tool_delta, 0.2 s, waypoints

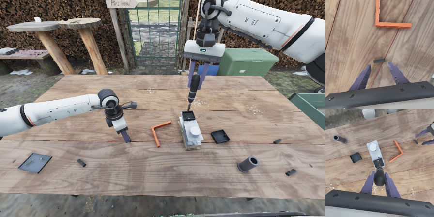R 142 281 415, 0 100 0, -93 0 38, 33. L -203 529 310, 0 100 0, 53 0 -85, 66. Base. Head -3 46. Camera 581, 0 72 69, 100 0 0

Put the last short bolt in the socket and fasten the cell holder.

R500500503500500500490 L500500500 E501500
